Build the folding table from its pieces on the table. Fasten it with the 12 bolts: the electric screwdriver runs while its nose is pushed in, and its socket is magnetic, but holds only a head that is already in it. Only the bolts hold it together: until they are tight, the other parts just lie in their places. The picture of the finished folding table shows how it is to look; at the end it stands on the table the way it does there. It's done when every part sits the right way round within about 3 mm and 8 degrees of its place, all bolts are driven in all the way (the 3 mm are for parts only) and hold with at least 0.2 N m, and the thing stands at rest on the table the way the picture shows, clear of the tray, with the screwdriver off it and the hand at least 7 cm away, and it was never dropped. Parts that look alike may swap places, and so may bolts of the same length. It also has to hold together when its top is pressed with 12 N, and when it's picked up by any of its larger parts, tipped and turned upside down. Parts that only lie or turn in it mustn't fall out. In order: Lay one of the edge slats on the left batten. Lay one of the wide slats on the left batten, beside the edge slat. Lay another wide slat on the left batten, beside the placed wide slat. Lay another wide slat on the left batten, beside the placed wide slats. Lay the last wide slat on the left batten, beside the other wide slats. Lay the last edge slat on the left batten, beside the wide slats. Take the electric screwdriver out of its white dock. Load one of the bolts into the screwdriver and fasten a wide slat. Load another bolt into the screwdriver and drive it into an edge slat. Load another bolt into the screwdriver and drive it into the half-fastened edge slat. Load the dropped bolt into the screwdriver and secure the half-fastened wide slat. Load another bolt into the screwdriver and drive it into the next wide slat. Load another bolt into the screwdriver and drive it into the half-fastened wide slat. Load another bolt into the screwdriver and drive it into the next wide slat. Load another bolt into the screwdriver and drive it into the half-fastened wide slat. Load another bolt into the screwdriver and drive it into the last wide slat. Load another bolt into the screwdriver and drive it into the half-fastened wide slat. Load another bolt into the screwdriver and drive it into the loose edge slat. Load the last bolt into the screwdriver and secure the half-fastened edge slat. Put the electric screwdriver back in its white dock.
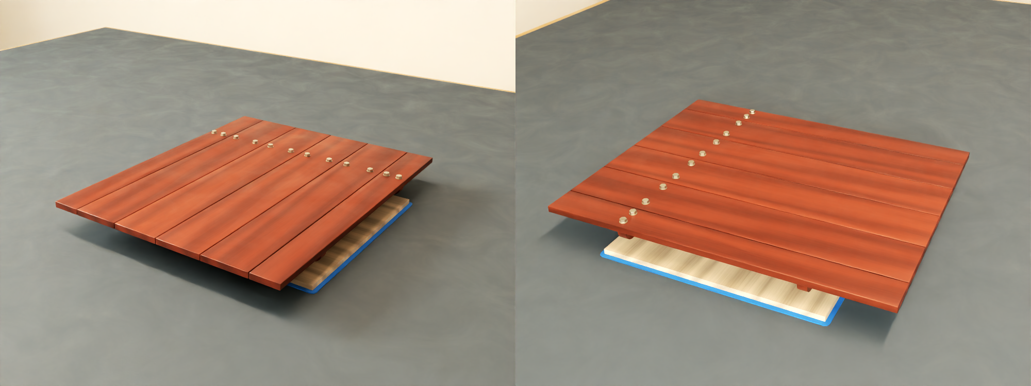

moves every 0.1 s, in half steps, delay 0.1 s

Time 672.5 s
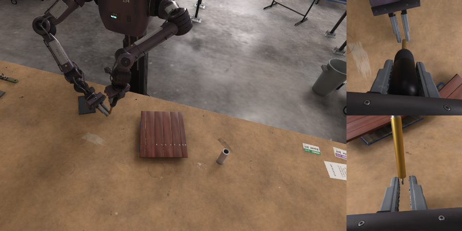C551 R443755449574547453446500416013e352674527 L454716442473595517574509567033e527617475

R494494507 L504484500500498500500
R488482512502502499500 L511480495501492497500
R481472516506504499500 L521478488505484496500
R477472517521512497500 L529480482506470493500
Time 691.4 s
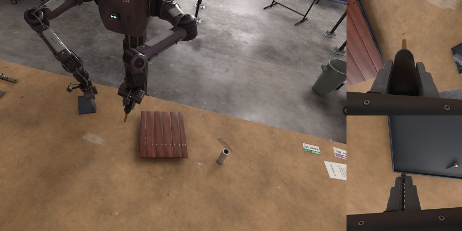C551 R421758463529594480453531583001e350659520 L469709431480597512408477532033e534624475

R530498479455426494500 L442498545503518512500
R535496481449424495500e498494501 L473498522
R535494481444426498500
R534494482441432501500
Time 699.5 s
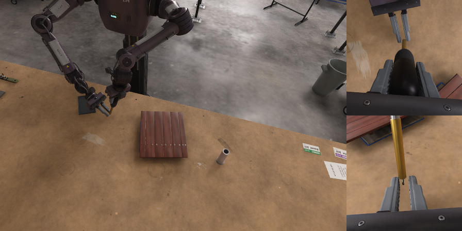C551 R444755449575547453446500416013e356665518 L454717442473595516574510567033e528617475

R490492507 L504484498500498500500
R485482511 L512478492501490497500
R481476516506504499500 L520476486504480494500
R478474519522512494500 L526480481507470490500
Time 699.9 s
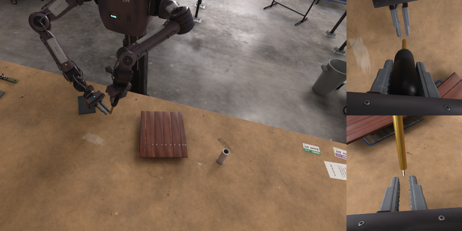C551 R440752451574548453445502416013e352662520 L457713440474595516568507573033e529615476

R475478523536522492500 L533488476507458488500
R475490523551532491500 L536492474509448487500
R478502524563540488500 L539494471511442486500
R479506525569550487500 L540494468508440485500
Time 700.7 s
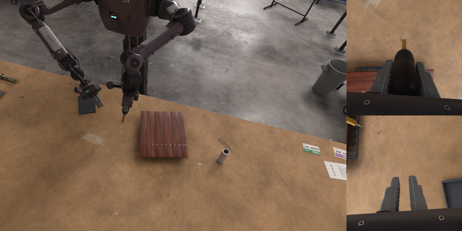C551 R429752461553578465419558508013e344656526 L474711425484598510484488598033e530617475

R473510528561570498500 L539498471506444489500
R474506525555570499500 L537494470504442489500
R473506523549572501500e511502486 L538494469501440488500
R472506526546576505500 L538494469501438488500
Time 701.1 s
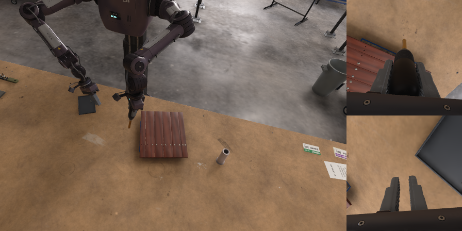C551 R422754466536590476442542570013e344657526 L483711417489599506441489580033e530620475

R472504526545580506500 L538494469502438490500
R474504525541580507500 L538494469502440490500
R474506525536578510500 L539496471501440488500
R474506525533582513500e526510475 L538496469499438489500
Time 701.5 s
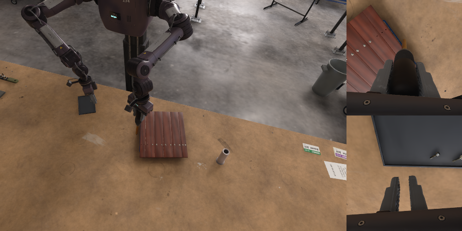C551 R417755471521597486487517598013e348659523 L490710410494600504413493548033e527623473

R472504526529584515500 L538496469498440492500
R475502523523576516500 L538496473497444493500e474512492
R481502520518564516500 L532498478497452493500
R485502516512546512500 L525504486497464495500
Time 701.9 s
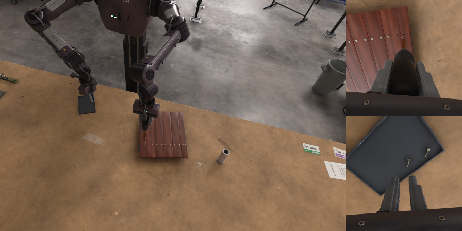C551 R412756476503600498546500589013e353661519 L499711403499600501400499504033e524625472

R490500511506530508500 L515508491498474496500
R494498507503514505500 L507506497499486498500
R499498503501504502500 L502504504
L501500506
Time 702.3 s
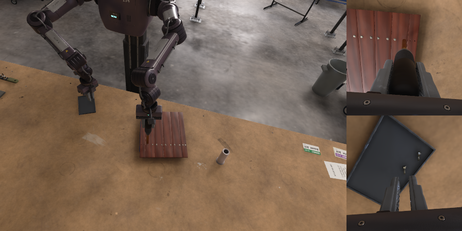C551 R411756477500600500555500584013e354662518 L501713401501600501400501495033e522628472

hold
hold
R499500503
L500496504
hold
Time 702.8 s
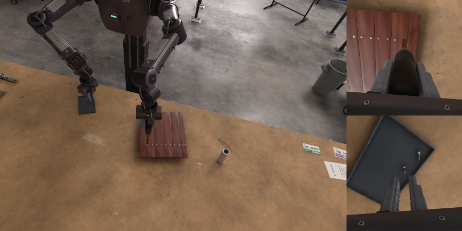C551 R411756477500600500555500584013e354662518 L501713401500600501400500495033e522628472

hold
hold
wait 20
R499500503502500499500 L499498507
R497504504505500496500 L501500511
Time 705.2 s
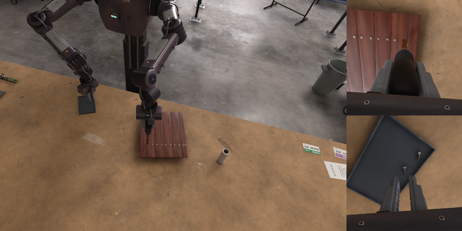C551 R411756477500600501555499584013e354662518 L501713401500600501400501495033e522628472

R496510506508500494500 L501500513
R494516507512500492500 L500500509
R494520507513500490500 L499500507
R494520505509500491500 L498502505
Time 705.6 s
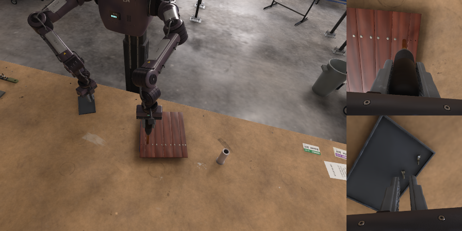C551 R410760478506599509554489583013e355664518 L501714402500600501400501495033e524628472

R495518504505500496500 L498500505
R500514504 L499500507
R502508504 L501502506
R501504502500500500500
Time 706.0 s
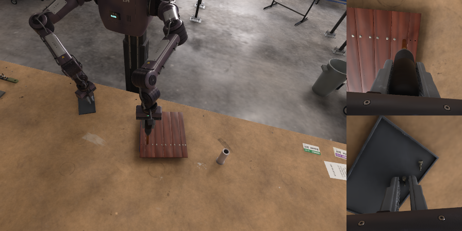C551 R409763478508599511554486583013e356665518 L501715402501600501400501495033e524629472

hold
R499502503
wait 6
L500498504
L500500504
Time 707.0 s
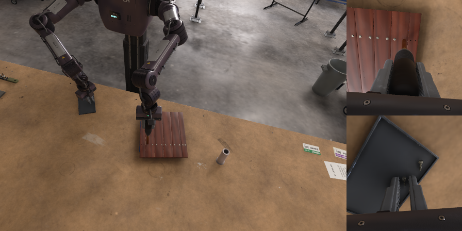C551 R409763478508599511554486583013e356665518 L501715402500600501400500495033e523629472

L500504504
L500504504
L501504506
L501508506
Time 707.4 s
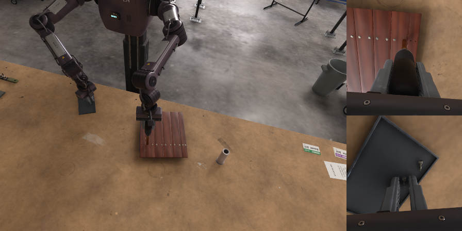C551 R409763478508599511554486583013e356665518 L501716402500600501400500495033e523630472

L501510506
L500510504
L502512504
L502512504
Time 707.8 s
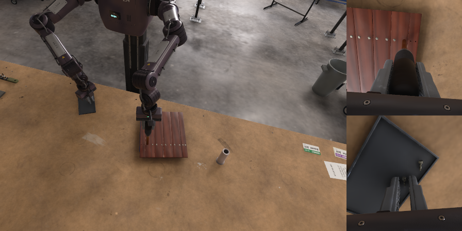C551 R409763478508599511554486583013e356665518 L501717402500600500400500495033e522630471

R499502503500500500496
hold
L503510505
R499502503503500501506
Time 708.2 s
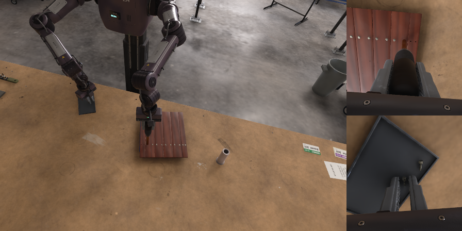C551 R409763478508599511554487583013e356665518 L501718402500600500400500495033e522631471

R499502503503500501490
L502510504
hold
L501510506
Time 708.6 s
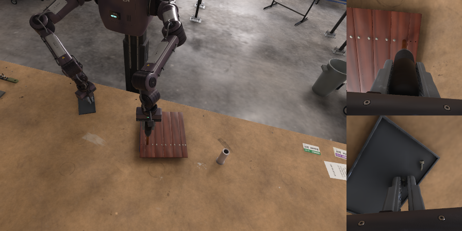C551 R409763477508599511554486583007e356665518 L501718402500600501400500495033e522631471

hold
hold
L502510504
R502502504500500500507
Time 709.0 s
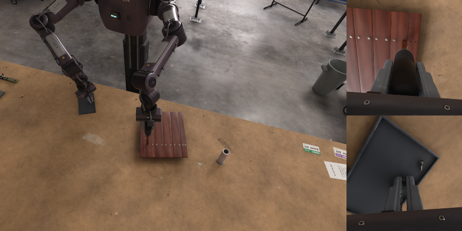C551 R409763478508599511554486583006e356665518 L501718402501600500400501495033e522631471

hold
hold
hold
R501498502
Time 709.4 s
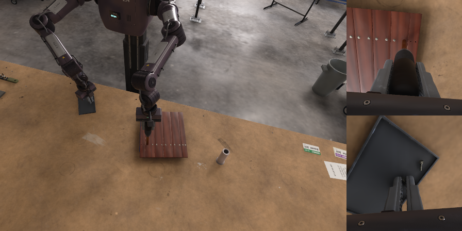C551 R409763478508599511554486583006e356665518 L501718402501600501400501495033e522631471

R499496503 L500510504
R494496501
R490496498
R489498496
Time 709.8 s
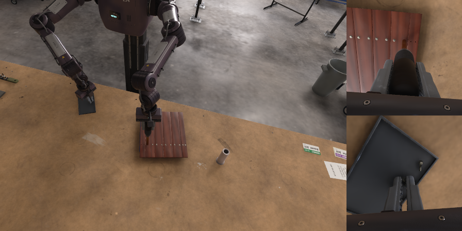C551 R408763478508599512554486583006e355665518 L501718402501600501400501495033e522631471

R490498498 L503510505
R495500498
R497502499500500500514
R500502500500500500507 L503510505
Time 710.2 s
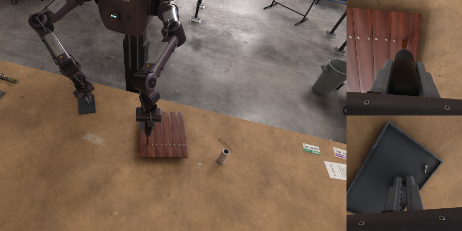C551 R407763477508599511554486583006e355665518 L501718402501600500400501495033e522631471

hold
R501500502
hold
hold
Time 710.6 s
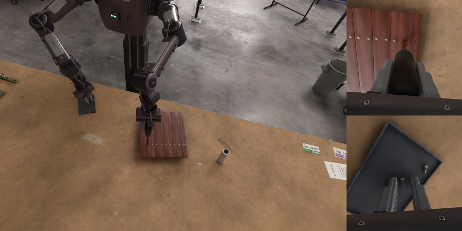C551 R406763477508599511554486583013e355665518 L501718402500600500400500495033e522631471

hold
hold
R501498502 L503510505
R501494502
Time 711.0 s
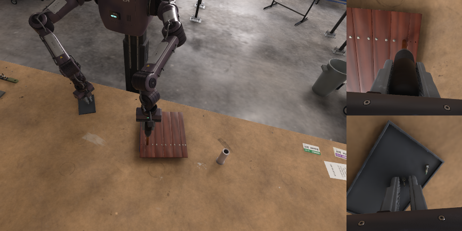C551 R407763477508599511554486583013e355665518 L501718402500600500400501495033e522631471

R502488499498500501495
R503476496489500505500
R505468497485500509500
R506470499486500509504
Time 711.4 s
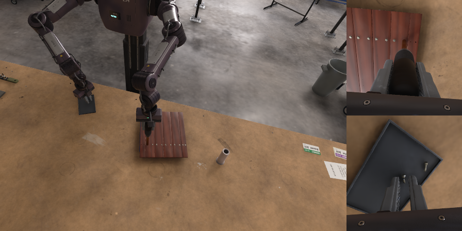C551 R407758476504600505555494583008e353663519 L501719402500600500400500495033e522631471

R506478499488500508500
hold
hold
hold
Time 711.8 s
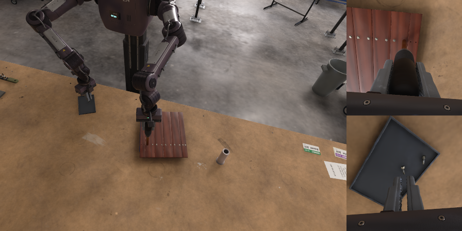C551 R408756476501600499555500584007e353662519 L501719402500600500400500495033e523631471

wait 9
R500498500
hold
hold
hold
hold
hold
hold
hold
hold
R501500502
R501504502 L500506504
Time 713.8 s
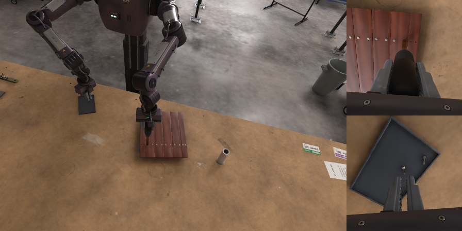C551 R408756476501600500555500584007e353662519 L501719402500600500400500495033e523631471

R501508502500498500500 L500502504
R501514502500494500500 L500492504
R501518502500490500500 L500482504
R503520501500492500500 L502470504
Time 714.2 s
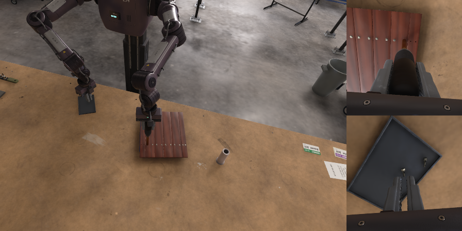C551 R408759476501600500551499586007e353663519 L501717402501600501400501495033e522630471

R501520502498494501500 L503452505
R498518505498496501500 L501456511e496476502
R498514505500498500500 L501470511
R499510503 L499484507
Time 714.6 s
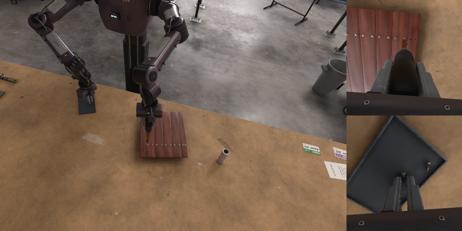C551 R408764476501600500548500588007e355665519 L501709403500600500400500495033e524625472

R500506500 L500494504
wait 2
R500502500500500500503
R500502500499500498503
R500502500497500499503
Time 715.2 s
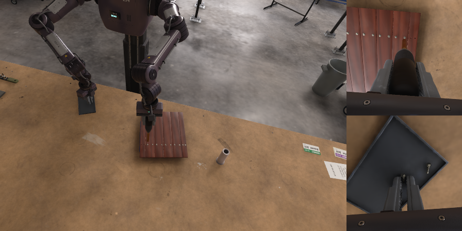C551 R408764476501600500548499588007e355665519 L501709402500600501400501495033e524625472

R500502500498500501503
R499502498500500500490
hold
hold
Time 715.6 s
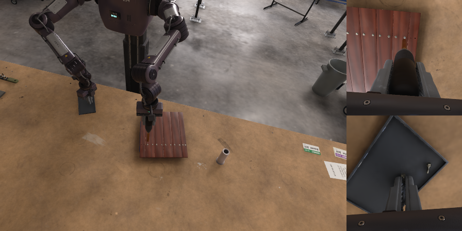C551 R408764476500600501548499588002e355665519 L501709402500600501400501495033e524625472

hold
hold
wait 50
R499496503 L493496510501502502500
R501490502 L483496519502506504500
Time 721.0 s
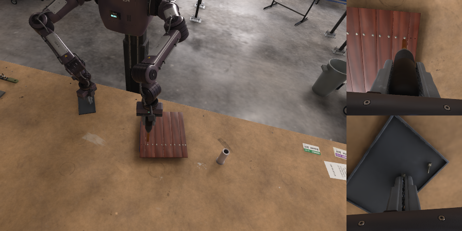C551 R408764476500600500548499588001e355665519 L501709403500600501400500495033e524625472

R504482498496492497500 L467494533503510505500e507486506
R507476497493478494500e489482496 L453492546504514509500e511478508
R514480491489460490500 L438492562505520511500
R526486481484440485500 L425494571505524515500
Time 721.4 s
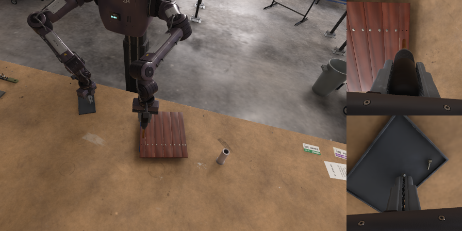C551 R410760475504600497537502593001e352662519 L493708410495600503400495505033e529621474

R529492477479428483500 L421498572507526514500
R531494477474422483500 L424498569507526514500e502500499
R533498476469418486500 L424498569506526517500
R534498473463418487500 L423496571504526518500
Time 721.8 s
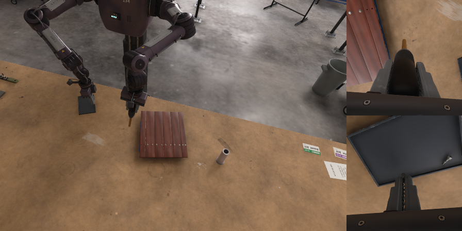C551 R416758469520597487483517597001e349659522 L475708425485598509404483524033e533621475

R536496474457418489500 L426500568503524516500
R537494476453418493500 L431502561503522516500e491510495
R535496477450422497500 L451504543501516513500
R533496476450428497500e502496495 L480500518
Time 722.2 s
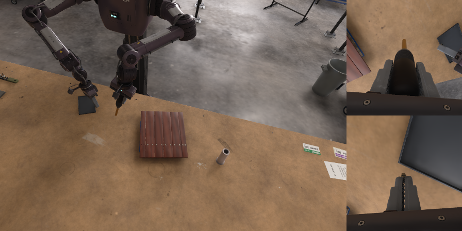C551 R425758463541587473429549551001e347658523 L459709439475596515413471541033e533623475

R533496476447430500500
R535496475440430504500
R535494477435432504500
R534492478436438506500
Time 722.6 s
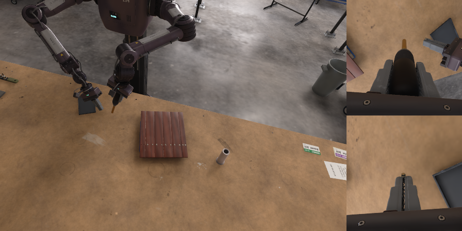C551 R432757457555576464417556493001e348658522 L458710439474595515414470541033e533624475

R531492477434444509500 L495502509501502502500
R533494476427444510500 L485512516502504504500
R532494478430450511500 L483516517
R529492482436460510500e523528492 L489514510
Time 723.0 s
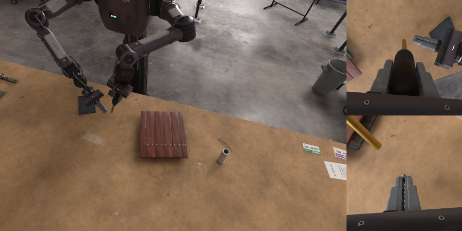C551 R440756451569557455434525430001e353662519 L456712442473595517415469542033e533626474

R523494487451470508500 L495506504
R514498493466480507500
R510496498480490505500
R503496501
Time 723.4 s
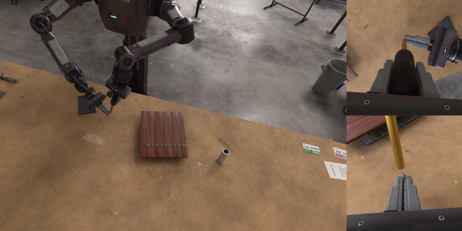C551 R443755449574547452446501416001e356665518 L455713442473595517415469542033e532626474

hold
hold
hold
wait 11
L500500504
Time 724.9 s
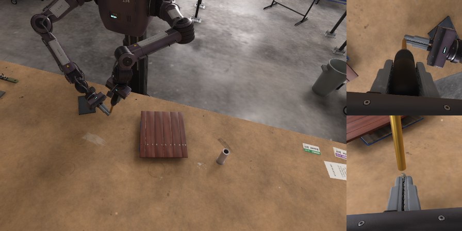C551 R443755449574547452446500416001e356665518 L455713442473595517415469542033e532626474

L498502505
L497504504
L497504504
L499506503
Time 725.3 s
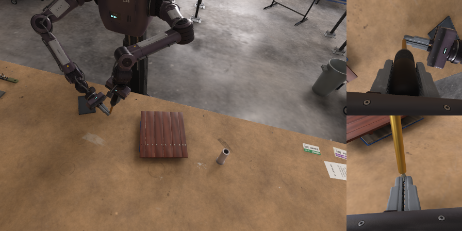C551 R443755449574547452446500416001e356665518 L454715442473595517415469542033e532627474

L500504504
L501502506
L501500506498502501500
L502500504496512502500
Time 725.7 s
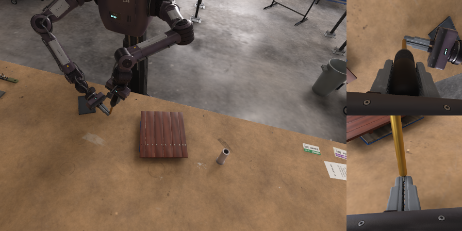C551 R443755449574548452446500416001e356665518 L454716442473595516415469543033e532628474

L503500501495524504500
L502500499494530505500
L500498500491530504500
L496498502491530504500
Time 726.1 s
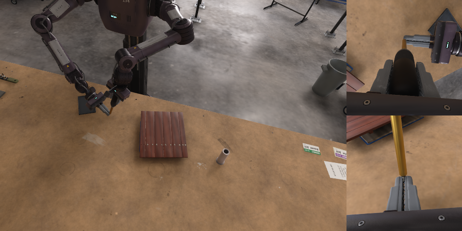C551 R443755449574548452446500416001e356665518 L455716442473595517429468563033e531627474

R502496504499498498500 L495498503491530504500
L495498503489530505500
L495498504490530507500
L496498506490528507500
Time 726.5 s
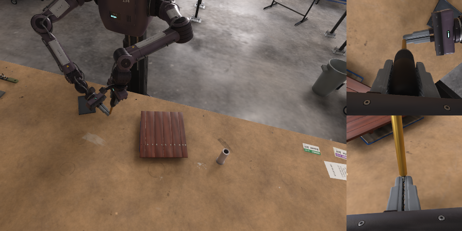C551 R443755449574547453446500416001e356665518 L454716442474595517447471580033e530625474

L499500507491528509500
L501500506493530508500
L503500505493532508500
L500500504489540510500e491488500
